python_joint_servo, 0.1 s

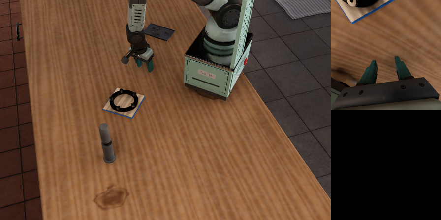R joints -42 47 -13 129 -4 14 134, 297 103 831, -3 -23 -97, 99 -12 -1, 50. Camera -339 1163 1928, 30 -59 -75, -89 -45 0
arm.servo_j([-0.738, 0.817, -0.219, 2.247, -0.073, 0.245, 2.335])
arm.gripper.move(0.050)

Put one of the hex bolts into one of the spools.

arm.servo_j([-0.696, 0.852, -0.304, 2.224, -0.031, 0.324, 2.368])
